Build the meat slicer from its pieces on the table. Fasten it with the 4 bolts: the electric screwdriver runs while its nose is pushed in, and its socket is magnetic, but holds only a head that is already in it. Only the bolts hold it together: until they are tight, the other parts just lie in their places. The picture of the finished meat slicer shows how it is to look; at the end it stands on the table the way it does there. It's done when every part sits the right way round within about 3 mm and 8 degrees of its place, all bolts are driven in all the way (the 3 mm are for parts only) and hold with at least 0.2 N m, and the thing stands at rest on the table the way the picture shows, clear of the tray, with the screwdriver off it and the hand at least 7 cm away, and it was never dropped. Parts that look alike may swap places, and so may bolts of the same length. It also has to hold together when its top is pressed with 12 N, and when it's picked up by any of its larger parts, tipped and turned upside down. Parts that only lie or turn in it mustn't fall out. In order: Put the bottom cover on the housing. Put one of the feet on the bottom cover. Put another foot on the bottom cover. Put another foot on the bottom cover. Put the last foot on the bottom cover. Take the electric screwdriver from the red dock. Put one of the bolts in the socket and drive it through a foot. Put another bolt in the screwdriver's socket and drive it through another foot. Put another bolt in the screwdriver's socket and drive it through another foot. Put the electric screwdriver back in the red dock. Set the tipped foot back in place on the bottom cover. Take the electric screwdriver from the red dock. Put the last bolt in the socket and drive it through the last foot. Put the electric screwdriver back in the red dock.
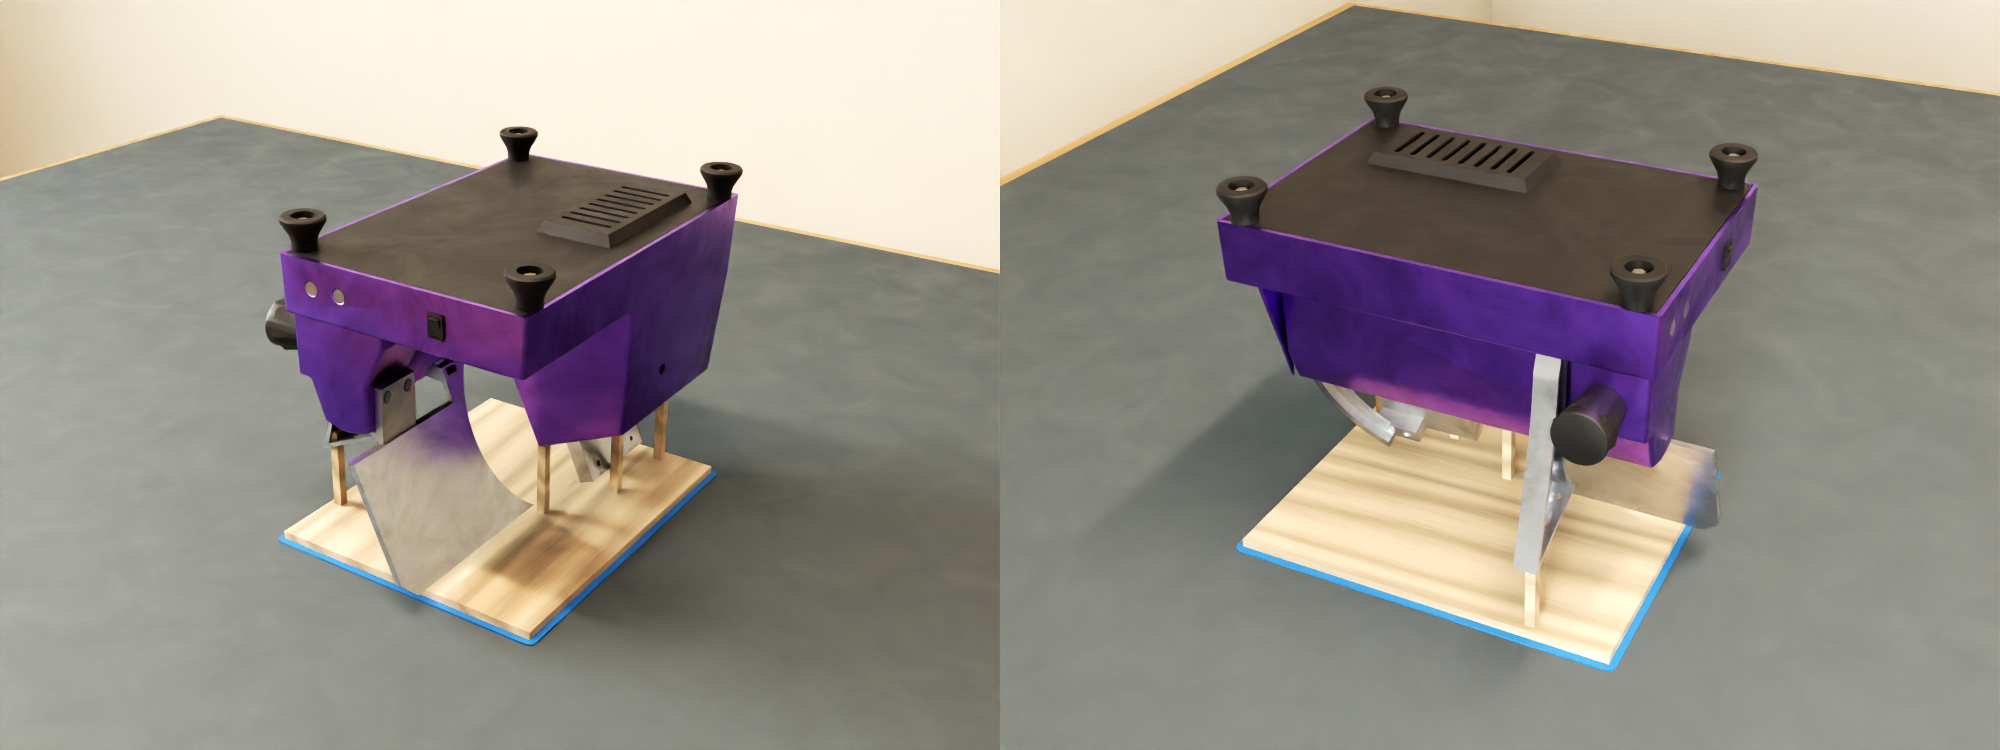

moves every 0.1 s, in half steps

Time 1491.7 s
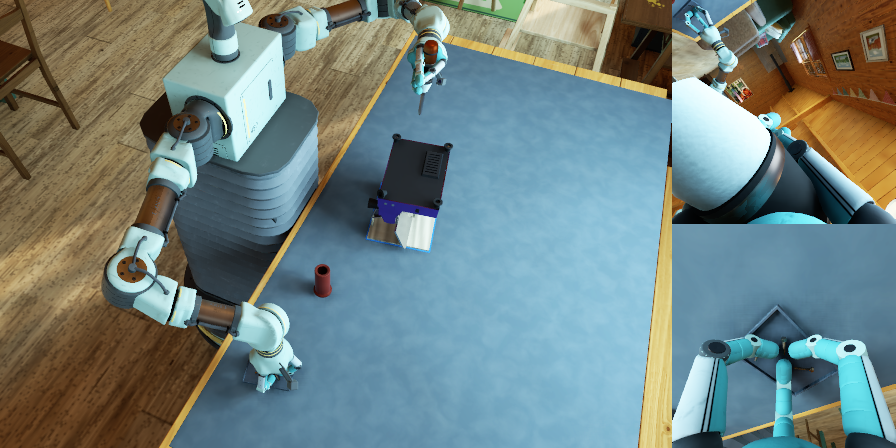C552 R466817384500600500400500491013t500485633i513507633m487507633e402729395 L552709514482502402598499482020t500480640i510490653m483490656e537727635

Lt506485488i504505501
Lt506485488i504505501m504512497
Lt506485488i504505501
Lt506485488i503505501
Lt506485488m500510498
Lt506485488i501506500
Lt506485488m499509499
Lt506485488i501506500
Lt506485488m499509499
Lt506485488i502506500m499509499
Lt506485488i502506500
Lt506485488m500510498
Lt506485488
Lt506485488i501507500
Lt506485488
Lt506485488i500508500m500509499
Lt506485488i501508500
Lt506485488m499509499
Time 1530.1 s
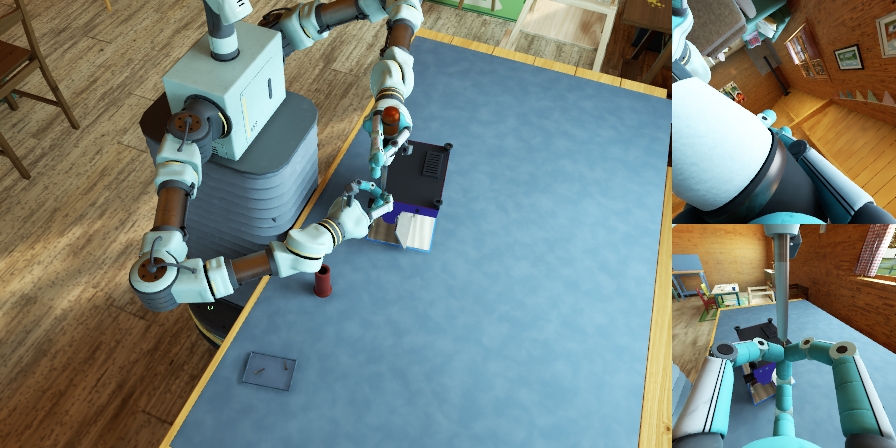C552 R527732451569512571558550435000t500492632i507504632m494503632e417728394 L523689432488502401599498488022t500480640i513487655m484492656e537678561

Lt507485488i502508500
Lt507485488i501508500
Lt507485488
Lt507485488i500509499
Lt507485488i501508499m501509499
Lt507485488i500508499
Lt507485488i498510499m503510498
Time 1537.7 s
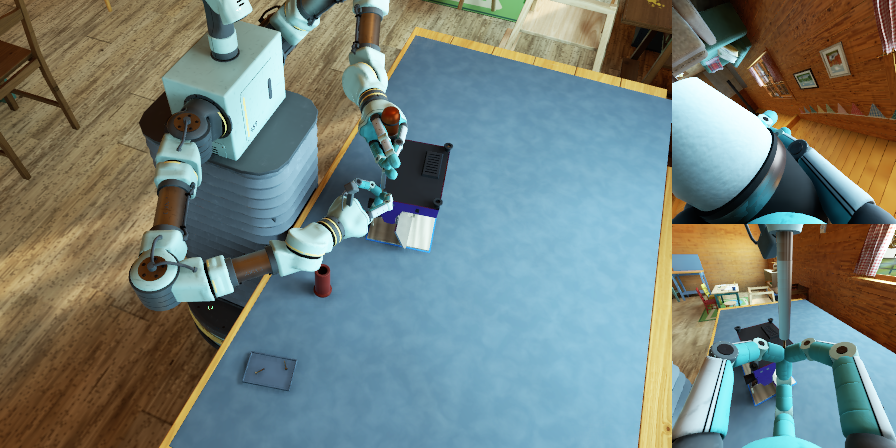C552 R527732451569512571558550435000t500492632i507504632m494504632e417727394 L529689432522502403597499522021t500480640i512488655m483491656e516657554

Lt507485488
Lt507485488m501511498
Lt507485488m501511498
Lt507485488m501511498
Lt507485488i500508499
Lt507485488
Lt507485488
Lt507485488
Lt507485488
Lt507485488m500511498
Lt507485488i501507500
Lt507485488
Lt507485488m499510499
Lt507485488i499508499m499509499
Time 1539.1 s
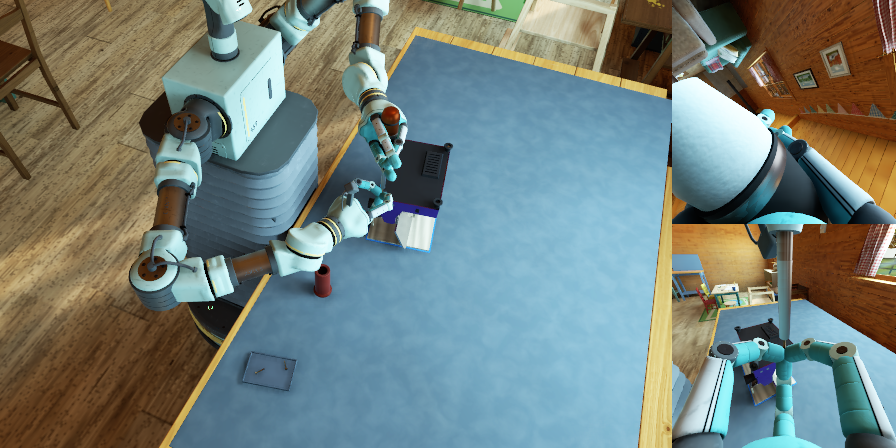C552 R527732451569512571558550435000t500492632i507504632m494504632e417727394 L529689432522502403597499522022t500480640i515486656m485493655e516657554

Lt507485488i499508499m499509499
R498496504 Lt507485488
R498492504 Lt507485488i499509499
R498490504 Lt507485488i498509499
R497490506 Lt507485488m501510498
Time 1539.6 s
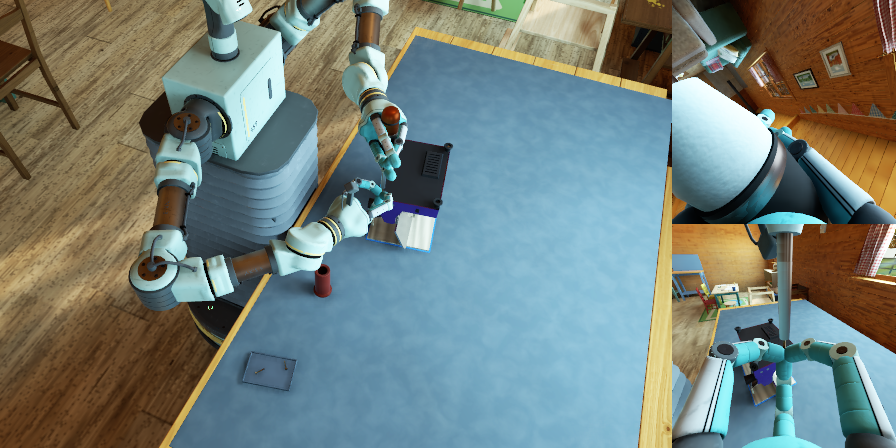C552 R527732451569512571558550435000t500492632i507504632m494504632e417727394 L529689432522503403597499522023t500480640i515486656m484492656e516656554

Lt507485488i497510498
R494494505 Lt507485488m501510498
Lt507485488i497510498m501510498
R498496498 Lt507485488
R502496498 Lt507485488
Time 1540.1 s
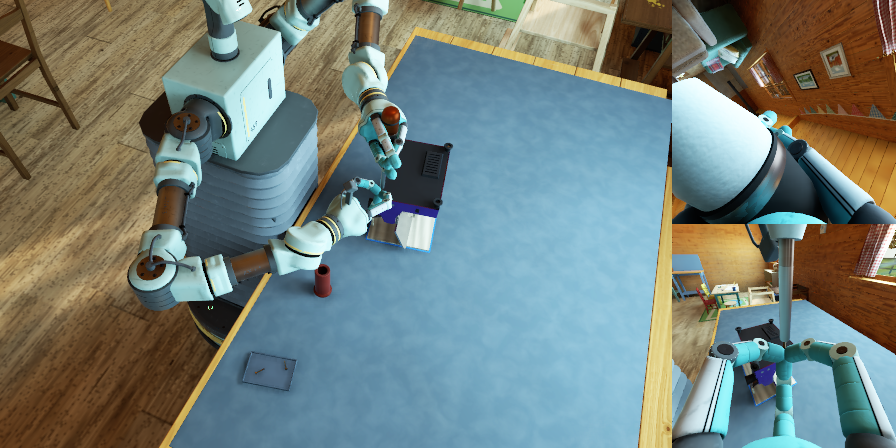C552 R526731451569512571558550435000t500492632i506505632m494504632e417727394 L529689432522503403597499522019t500480640i512488655m486493655e515656554

R506496497 Lt507485488m499509499
R506496501 Lt507485488m499508499
R505496506 Lt507485488i500508499
R501496510 Lt507485488
R497496512 Lt507485488i501508499
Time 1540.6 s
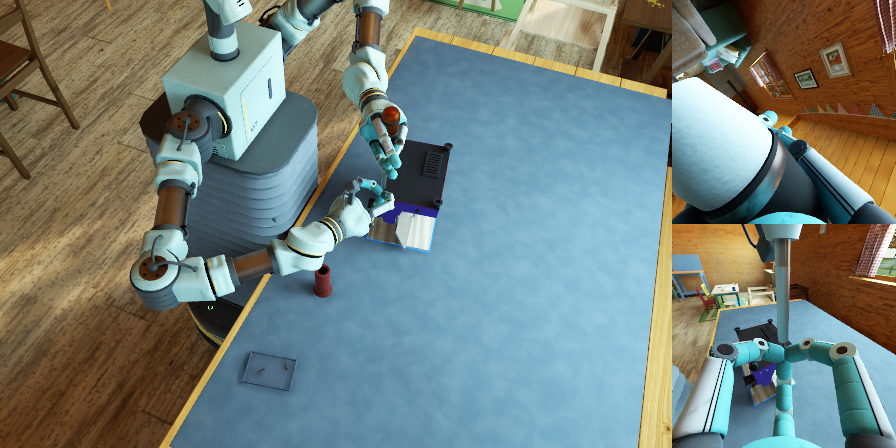C552 R527731451569512571558550435000t500492632i506504632m494504632e418727394 L530689432522503403597498522019t500480640i511488655m485492655e516656554

R493496511m504498498 Lt507485488
R491496507 Lt507485488
R492496503 Lt507485488
R494496499 Lt507485488i501508500
R498496498 Lt507485488
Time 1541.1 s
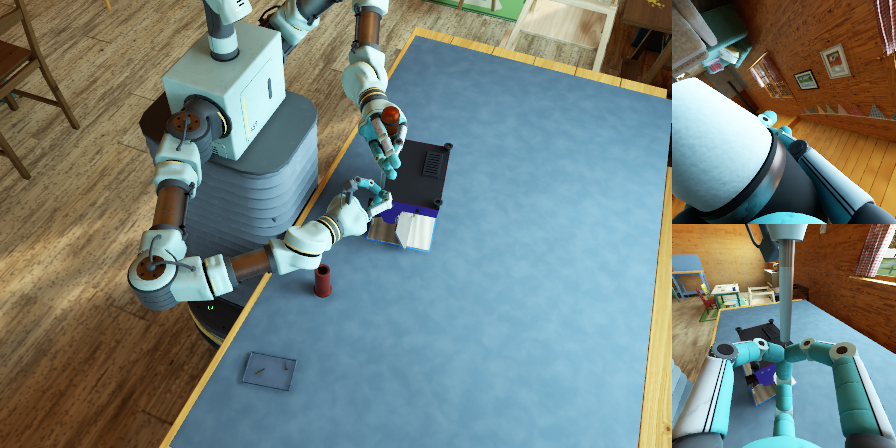C552 R526731452569512571558550435000t500492632i506505632m494504632e417727394 L529689432522503403597499522020t500480640i512488655m485493655e515656554

R502496500 Lt507485488i501508500
R504496504 Lt507485488i500509499m499508499
Lt507485488i501509499
Lt507485488
Lt507485488i499510499
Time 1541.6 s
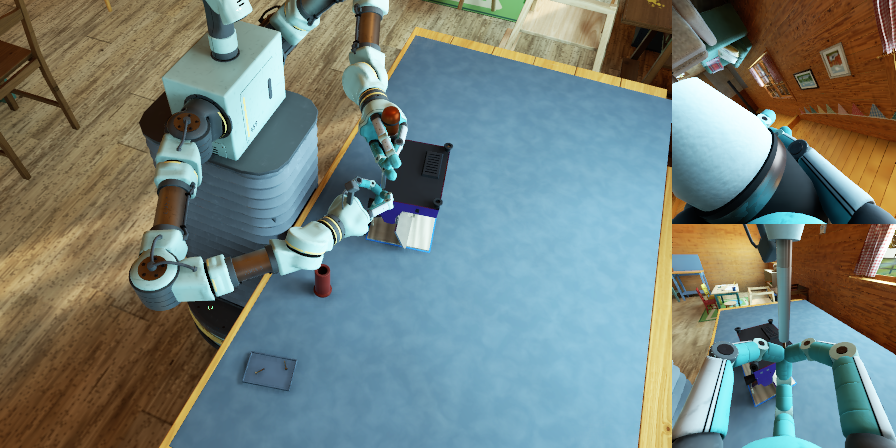C552 R527731451569512571558550435000t500492632i507504632m494504632e417727394 L530689432522503403597499522021t500480640i514487656m485492655e516656554

Lt507485488m500508499
Lt507485488
Lt507485488i500509499
R498496504 Lt507485488i500509499
Lt507485488
Lt507485488i499510498
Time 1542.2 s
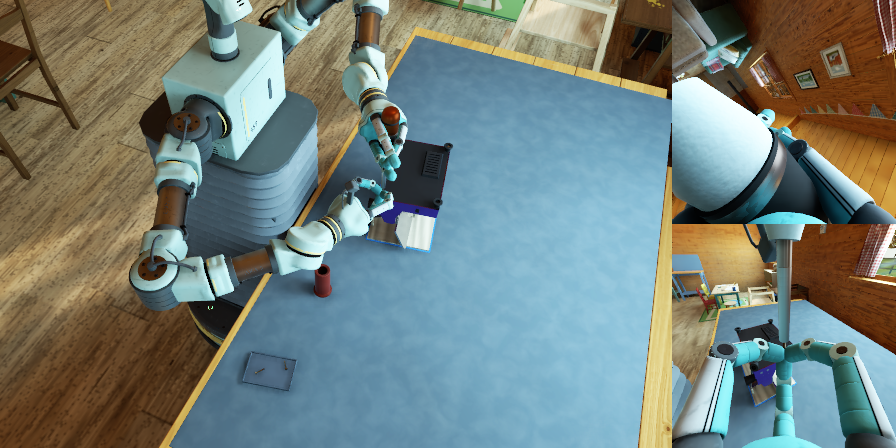C552 R527731451569512571558550435000t500492632i507504632m494504632e417727394 L529689432522503403597499522023t500480640i515487656m484491656e516656554

Lt507485488i498510498m502510498
Lt507485488i498510498
Lt507485488
Lt507485488i499509499
Lt507485488
Lt507485488
Lt507485488i501508499
Lt507485488
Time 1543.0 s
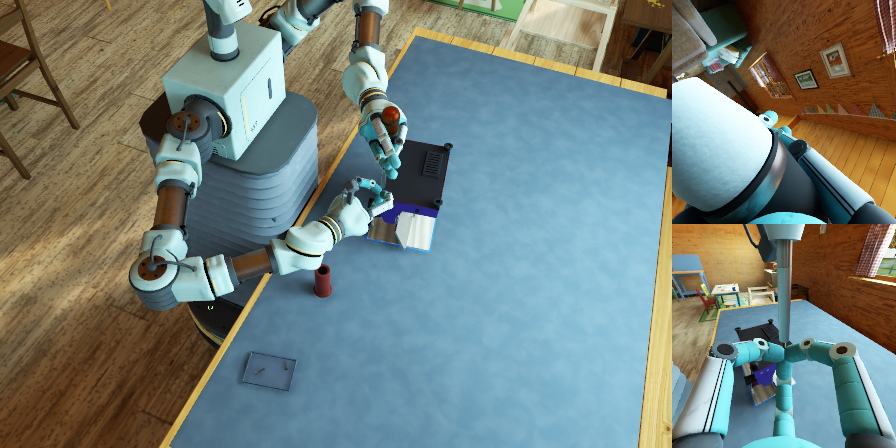C552 R527731451569512571558550435000t500492632i507504632m494504632e417727394 L529689432522503403597499522019t500480640i511489655m485492655e516656554

Lt507485488
Lt507485488
Lt507485488i500508499
Lt507485488
Lt507485488
R498498502 Lt507485488
R498500502 Lt507485488i501507500m500509499
R498504500 Lt507485488
R500504502 Lt507485488i502507500
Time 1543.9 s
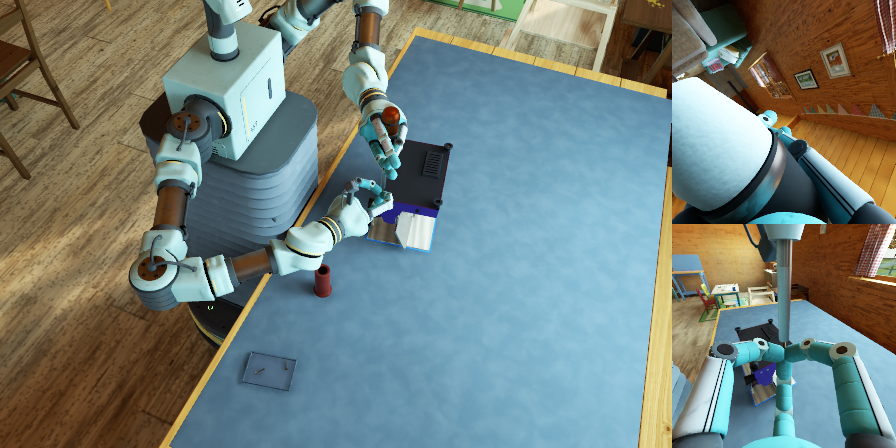C552 R527732451569512571558550435000t500492632i507504632m494504632e417727394 L529689432522503403597499522020t500480640i512488655m484492656e516656554

R500504502 L494496505500506500500t507485488
L488494503500514500500t507485488m501510498
R498500504 L486496503502522500500t507485488
L484494503502528500500t507485488m501510498
Ri495497497m504498497 L486496503502526500500t507485488m501510498
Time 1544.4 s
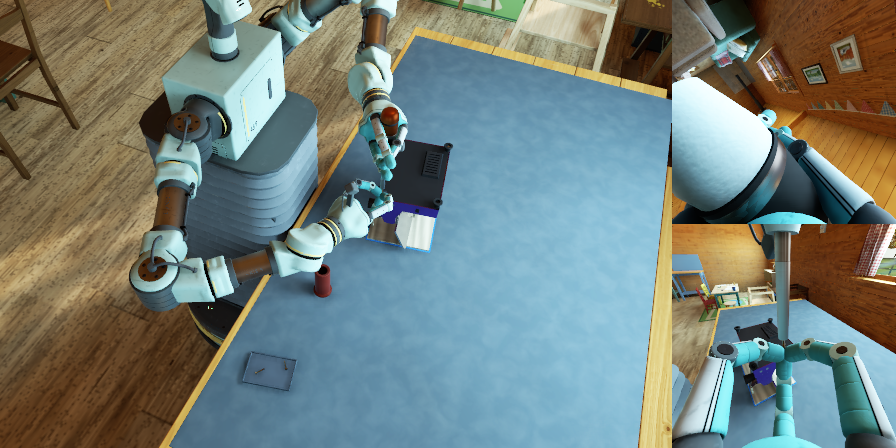C552 R527732451569512571558550435000t500492632i507504632m494504632e417728394 L528689432515502401599498515021t500480640i513487656m485492655e522661557

Ri496497497 Lt507485488
Lt507485488m500509499
Lt507485488
Lt507485488
Lt507485488
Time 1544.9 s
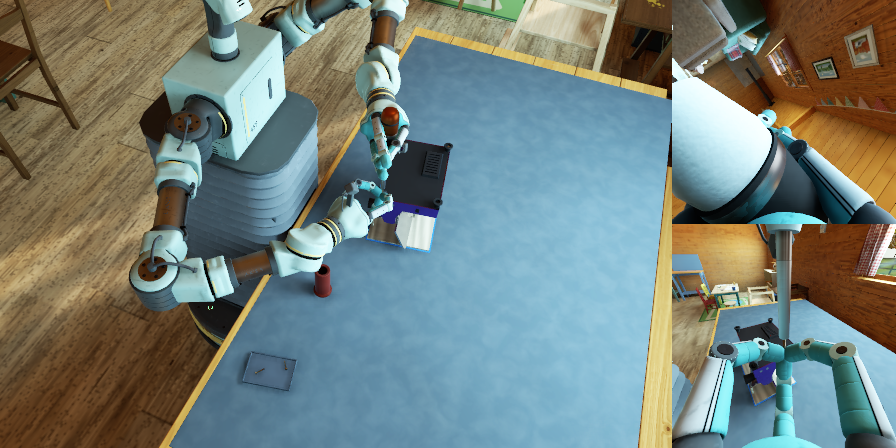C552 R527733451569512571558550435000t500492632i507504632m494504632e417728394 L526689432505502400600498505022t500480640i513487656m484491656e526665558

Lt507485488i499508499m501510498
Lt507485488
Lt507485488
Lt507485488
Lt507485488
Lt507485488
Lt507485488
Lt507485488
Lt507485488i499509499
Lt507485488
Lt507485488m499509499
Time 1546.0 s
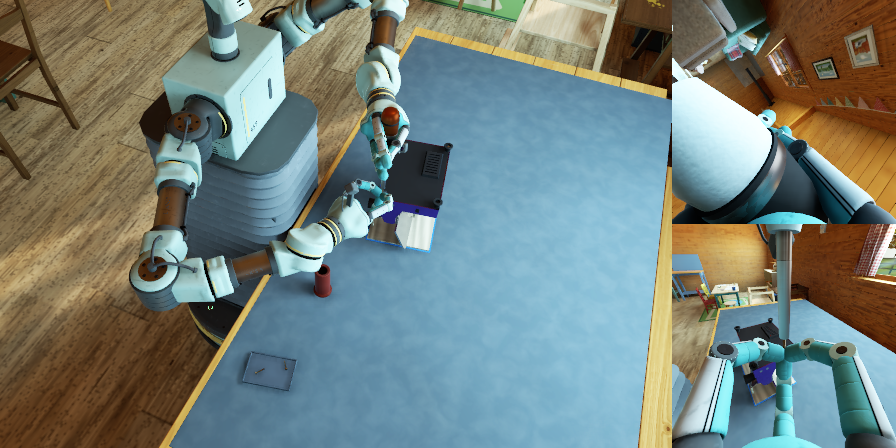C552 R527733451569512571558550435000t500492632i507504632m494504632e417728394 L526689432505502400600498505021t500480640i513487656m485492655e527665558

Lt507485488
Lt507485488
Lt507485488
Lt507485488i498509498
Lt507485488
Lt507485488i498509498
Lt507485488m501510498
Lt507485488i499508499
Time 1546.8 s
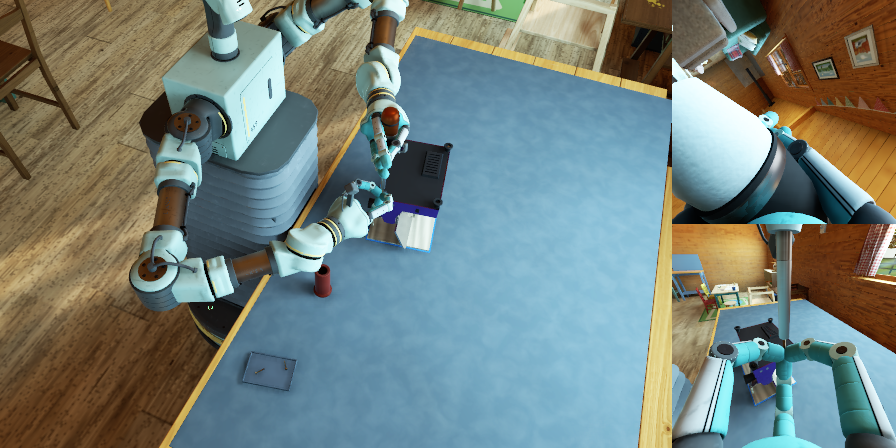C552 R527733451569512571558550435000t500492632i507504632m494504632e417728394 L526689432505502400600498505019t500480640i510489654m485492655e526665558

R498494504 Lt507485488
R498490504 Lt507485488i500508499m500510499
R499488506 Lt507485488i501507499
R497488508 Lt507485488
R495492507 Lt507485488i501507500m502511498
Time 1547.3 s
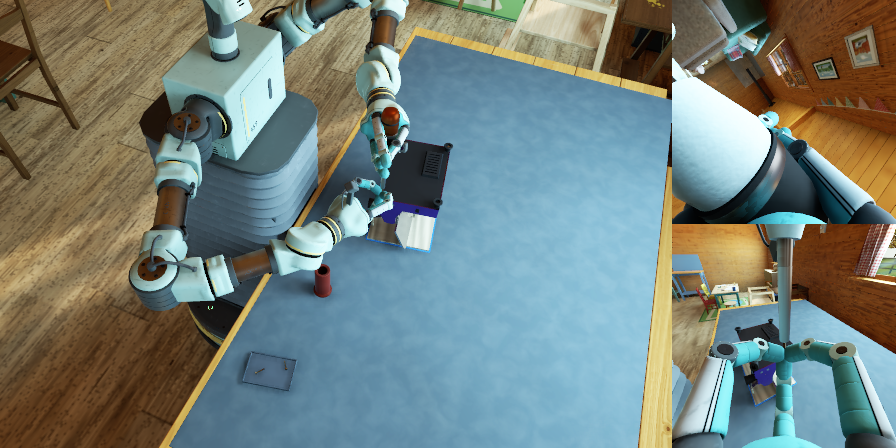C552 R527732451569512571558550435000t500492632i507504632m494504632e417727394 L526689432505503400600498505020t500480640i510489654m483491656e526665558

R494494505 Lt507485488i500508499
R496494498 Lt507485488i501508500
R500494496 Lt507485488i502507500
R504496496 Lt507485488
R506496499 Lt507485488
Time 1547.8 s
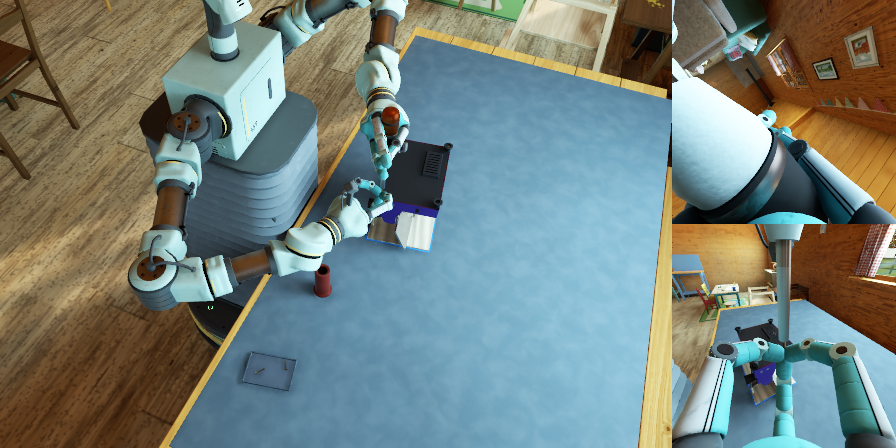C552 R527731451569512571558550435000t500492632i507504632m494504632e417727394 L526689432505503400600499505022t500480640i513487656m484491656e526665558

R507496505 Lt507485488m501511497
R505496510 Lt507485488
R499496512 Lt507485488
R495496510 Lt507485488m500510498
R491496509 Lt507485488m498509499
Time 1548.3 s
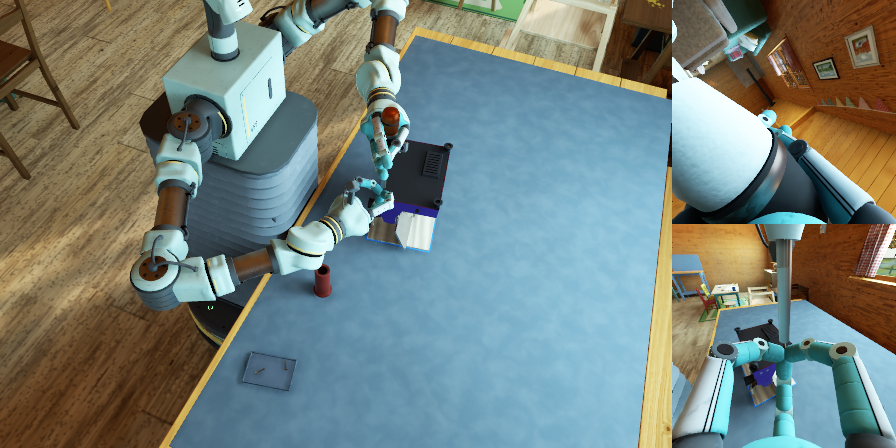C552 R527731452569512571558550435000t500492632i507504632m494504632e418727394 L526689432505503400600498505019t500480640i513487656m487493654e526665558

R488496505 Lt507485488
R490496501 Lt507485488
R494496499 Lt507485488
R500494500 Lt507485488m499508499
R504494502 Lt507485488
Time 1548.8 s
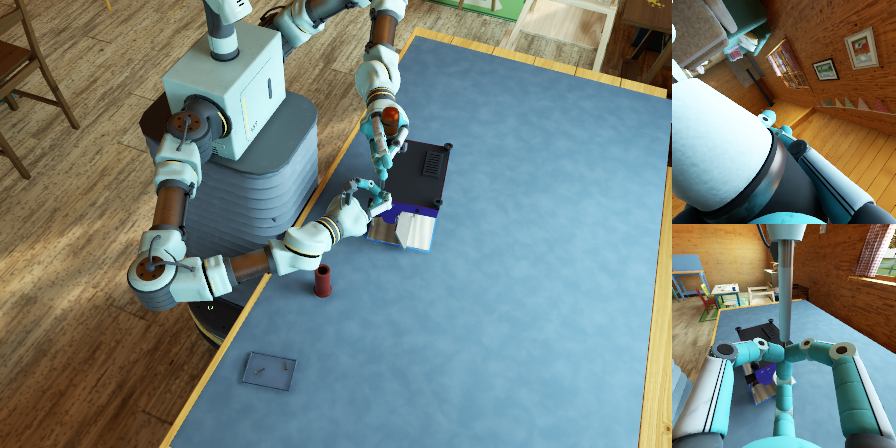C552 R526731451569512571558550435000t500492632i507504632m494504632e417727394 L526689432505503400600499505020t500480640i513487656m486493655e526664558

R504494504 Lt507485488m499508500
Lt507485488
R500494504 Lt507485488i500509499
Lt507485488m503510498
Lt507485488m505511497
Rt500504498i495497497m505497497 Lt507485488m506512497
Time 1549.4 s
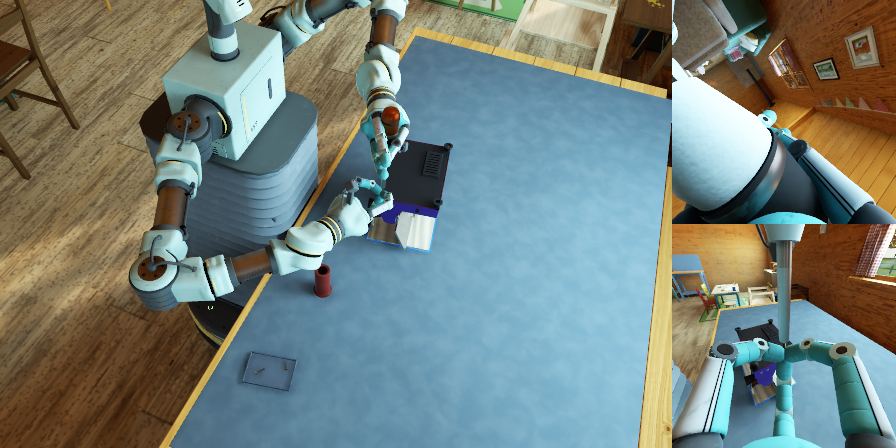C552 R527731451569512571558550435000t500492632i506504632m493504632e417727394 L526689432505503400600498505023t500480640i513488655m481490657e526664558

Rt500504497i494496495m506497496 Lt507485488m508514496
Rt500505497m506496496 Lt507485488m503512497
Lt507485488m508514495
Ri493495495m507496495 Lt507485488m502511497
Ri493495494 Lt507485488m507514495
Rt500505496 Lt507485488m500511497
Lt507485488m500511496
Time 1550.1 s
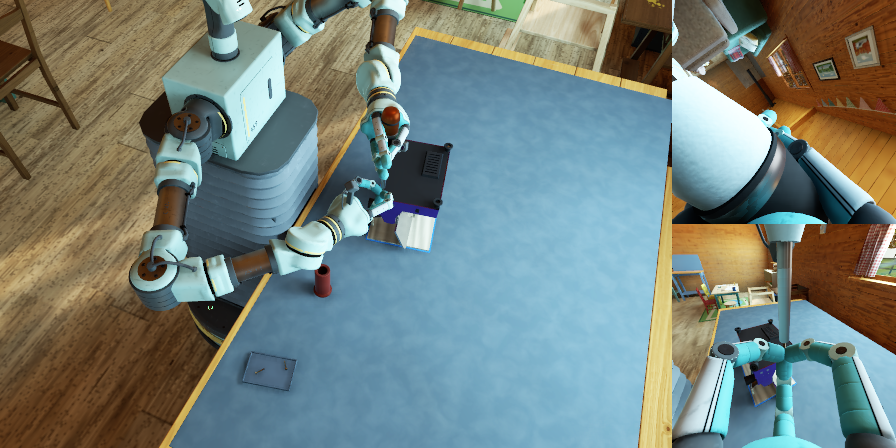C552 R527731451569512571558550435000t500493632i506505633m493504632e417727394 L526689432505503400600498505020t500480640i513488655m485491656e526664558

Lt507485488
Lt507485488m502512495
Lt507485488i500508499m500510496
Lt507485488m497508498
Lt507485488m494506500
Lt507485488m493505501
Lt507485488m493505502
Lt507485488m495506501
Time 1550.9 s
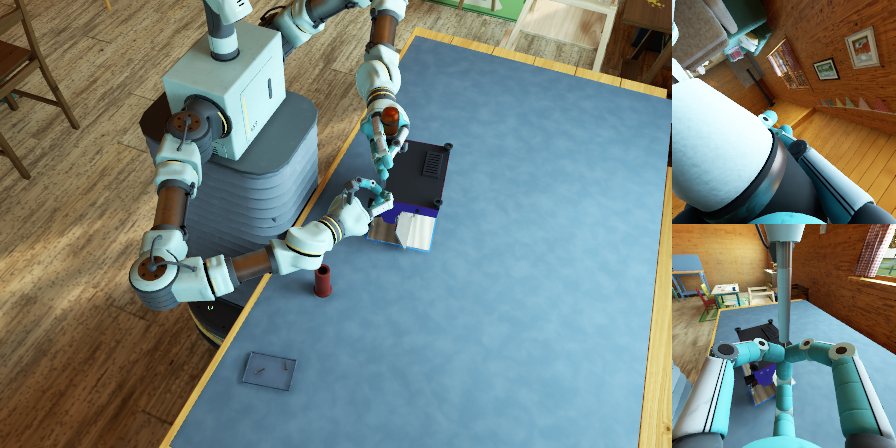C552 R527731451569512571558550435000t500493632i506505632m493504632e417727394 L526689432505503400600498505018t500480640i512488655m487494653e526664558

Lt507485488m495505501
Lt507485488i501507500
R498500502 Lt507485488
R498504500 Lt507485488m496506500
R498506500 Lt507485488m496506501
R500506502t500504497i494495495m506496496 L496494504500502500500t507485488
Rt500503498i496497497m504498497 L488494505500514500500t507485488i498510498m498507500
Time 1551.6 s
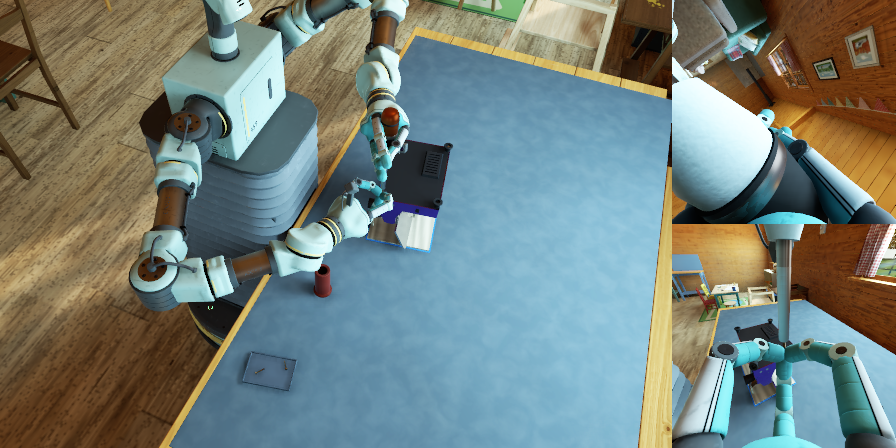C552 R527732451569512571558550435000t500492632i506504632m494503632e417728394 L526690432505503400600498505023t500480640i515486656m483492656e527665558

L482492506500528500500t507485488m498507500
L481492508502536502500t507485488m499507499
L481494510502540502500t507485488
L481496510502540500500t507485488i501508499m499508499
L483496512500538500500t507485488i501508499m501509499
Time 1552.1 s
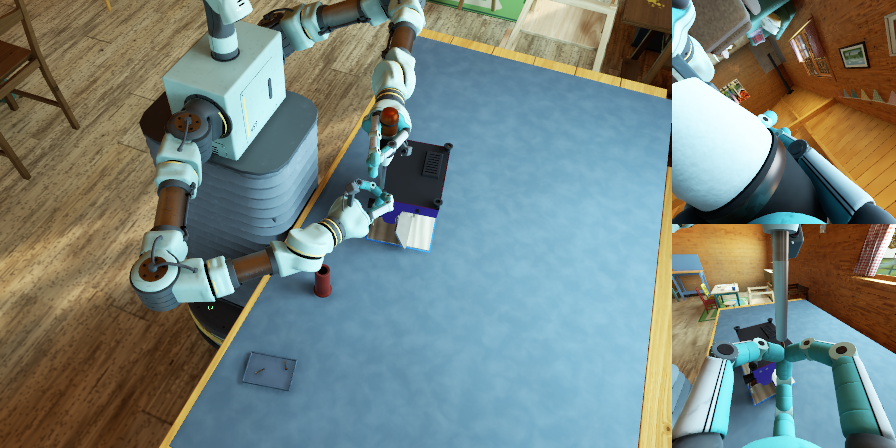C552 R527733451569512571558550435000t500492632i507504633m494504632e417728394 L521689432482503402598499481021t500480640i512488655m483490656e540683561

Rt500504498i495497496m504497497 L489496511500526500500t507485488i501508499
Rt500505497i494496495m505497496 Lt507485488i500509499m502510498
Rm506497496 Lt507485488m503511498
Rt500503498i496497497m504498498 Lt507485488
Lt507485488i501508500m501510498
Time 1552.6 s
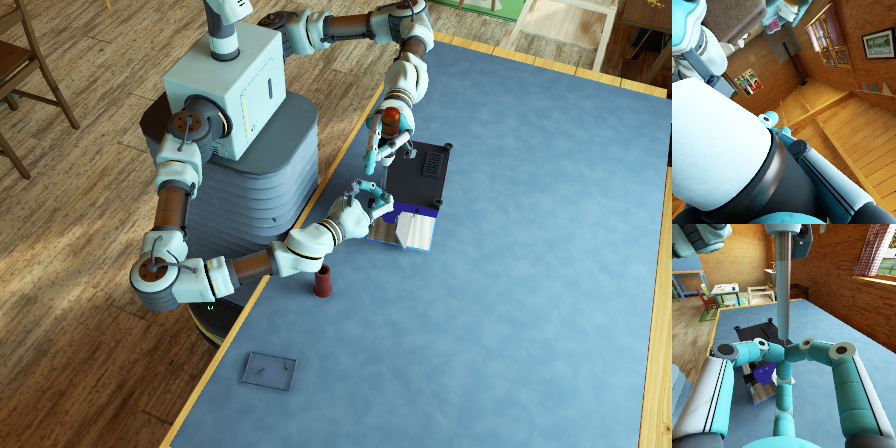C552 R527733451569512571558550435000t500492632i506504633m494504632e417728394 L520689433470502404596499470020t500480640i511489654m483491656e545696560

Lt507485488m500510498
Rm504498497 Lt507485488i502507500m501510498
Lt507485488
Lt507485488
Lt507485488m500510499
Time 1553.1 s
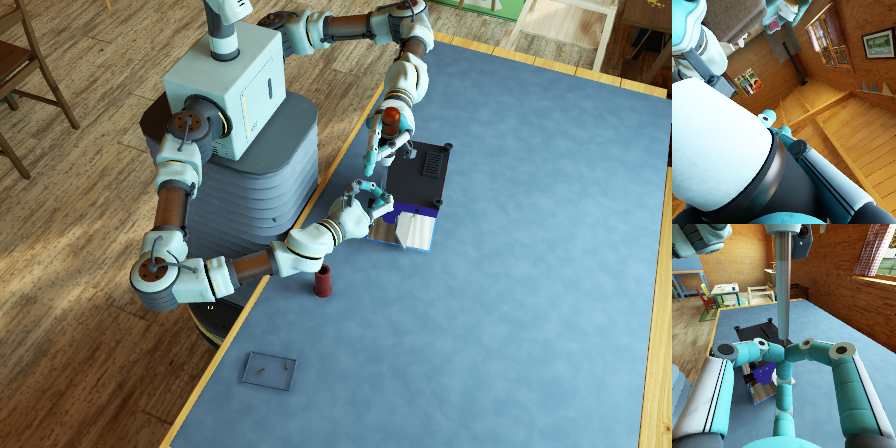C552 R527733451569512571558550435000t500492632i506504633m494504632e417728394 L520689433470502405595499470021t500480640i514487656m485492655e545696560

Lt507485488i500508499
Lt507485488
Lt507485488m500510498
Lt507485488i500508499m500510498
Lt507485488m500510498
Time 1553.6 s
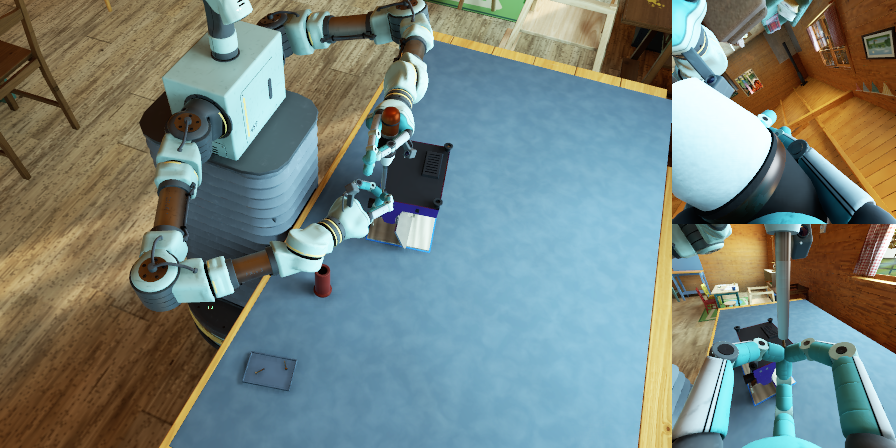C552 R527733451569512571558550435000t500492632i507504633m494504632e417728394 L520689433470502405595499470021t500480640i513488655m484491656e545696560

Lt507485488m500511498
Lt507485488
Lt507485488m500510499
Lt507485488
Lt507485488m500510499
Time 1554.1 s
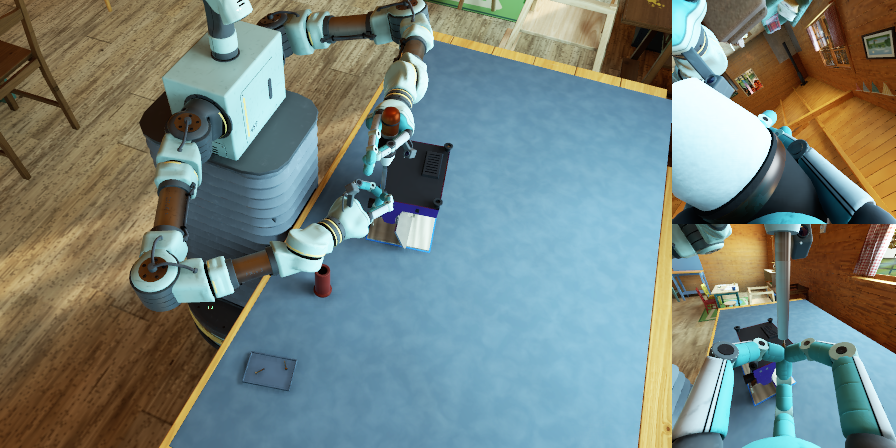C552 R527733451569512571558550435000t500492632i506504633m494504632e417728394 L520689433470502405595499470021t500480640i513488655m484492656e545696560

Lt507485488m500510498
Lt507485488m502511498
Lt507485488
Lt507485488i501507500m501510498
Lt507485488m500510498
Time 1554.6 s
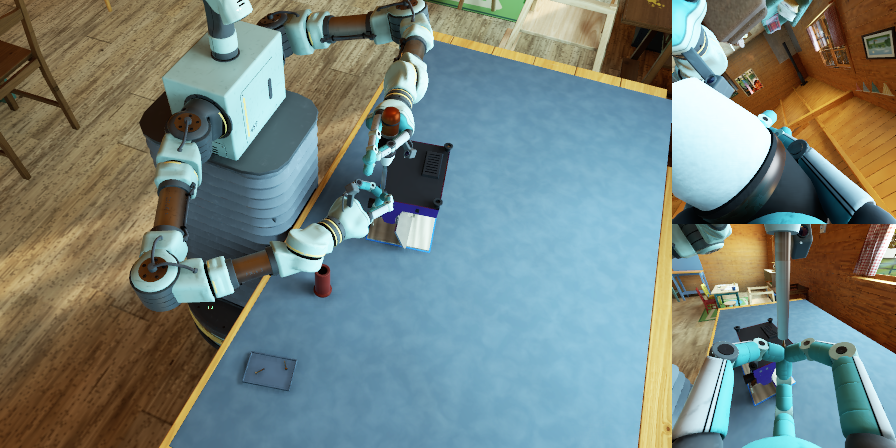C552 R527733451569512571558550435000t500492632i507504633m494504632e417728394 L520689433470502405595499470021t500480640i513488655m484492656e545696560

R496494504 Lt507485488m500510498
R496490504 Lt507485488i499508499m500510498
R497490506 Lt507485488i498509499
R495490508 Lt507485488i497509499m500510498
R495492507 Lt507485488m500510498
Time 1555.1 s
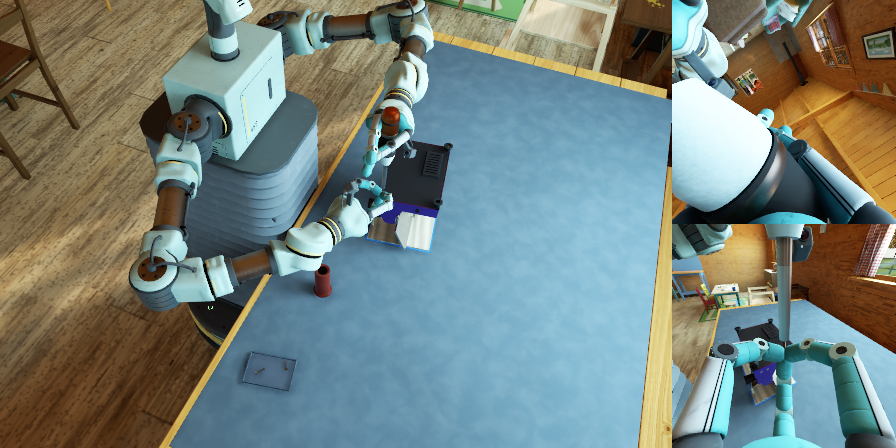C552 R527732451569512571558550435000t500492632i506504633m494504632e417728394 L520689433470502405595499470022t500480640i516485656m486493655e545696560

R494494505 Lt507485488i496510498m500509498
R496496500 Lt507485488i496511498m501509498
R500496498 Lt507485488
R504496498 Lt507485488i500509499m500508499
R508496499 Lt507485488
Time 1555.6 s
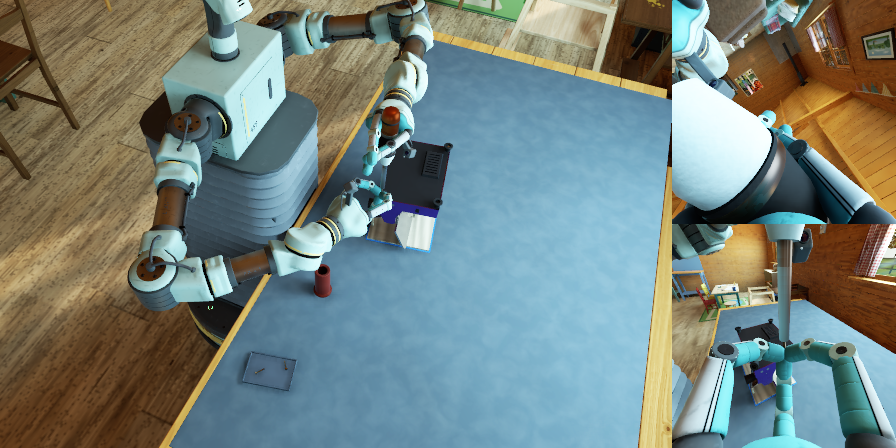C552 R526732451569512571558550435000t500492632i506504633m494504632e417728394 L520689433471502404596499471018t500480640i513487656m488494654e545696560

R506496503 Lt507485488i500509499m499508499
R505496508 Lt507485488i500510498m499508500
R499496510 Lt507485488m498507500
R493496513 Lt507485488m498507500
R491496509 Lt507485488i499509499m502510498
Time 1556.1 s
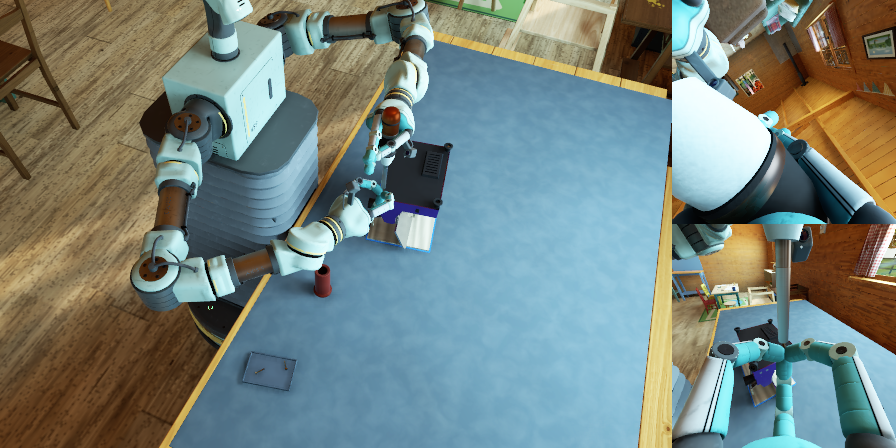C552 R527732452569512571558550435000t500492632i506504633m494504632e418728394 L520689433470503405595498470022t500480640i511490654m482489657e545696560

R490496505 Lt507485488i499508499m505512497
R492496501 Lt507485488m503511498
R494496499 Lt507485488i501507499m500510498
R500496500 Lt507485488
R502494502 Lt507485488m499510499
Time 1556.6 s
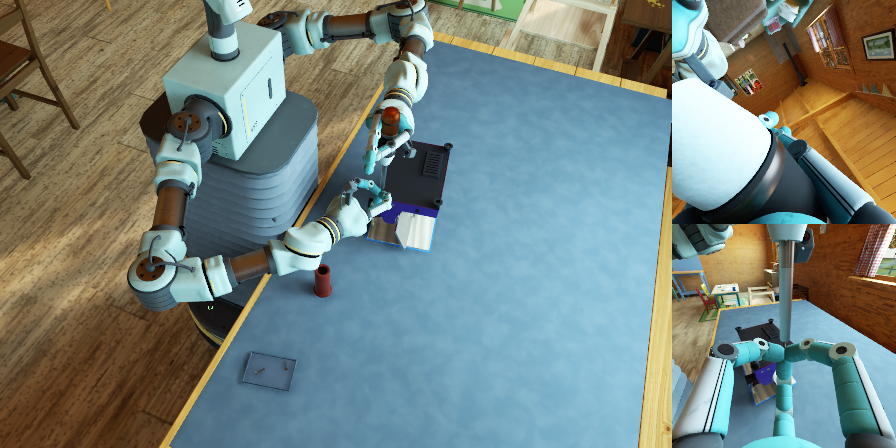C552 R526732451569512571558550435000t500492632i506504633m494504632e417728394 L520689433471502404596499471019t500480640i510489654m485492655e545696560

R503494506 Lt507485488i500508500m499509499
Lt507485488
R501494506 Lt507485488i502507500m499510499
Lt507485488i502507500m500510498
Lt507485488
Lt507485488m501510498
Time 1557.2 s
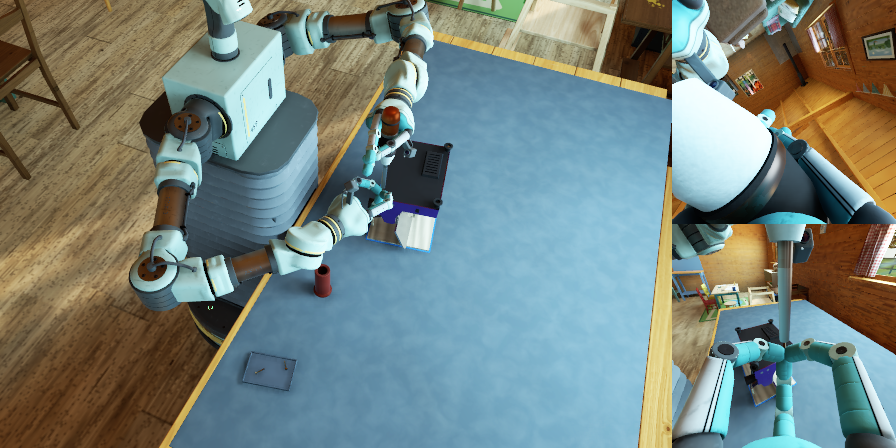C552 R527731452569512571558550435000t500492632i506504633m493504632e417728394 L520689433470503405596499470023t500480640i514487656m483491656e545696560

Lt507485488m501510498
Lt507485488
Lt507485488i498510498
Lt507485488i497510498m501510498
Lt507485488
Lt507485488
Lt507485488m499509499
Lt507485488
Lt507485488m498509499
Lt507485488m499509499
Lt507485488
Lt507485488m499509499
Lt507485488
Lt507485488
Lt507485488
Lt507485488
R498496502 Lt507485488
R498498502 Lt507485488
R498502500 Lt507485488
R498508502 Lt507485488
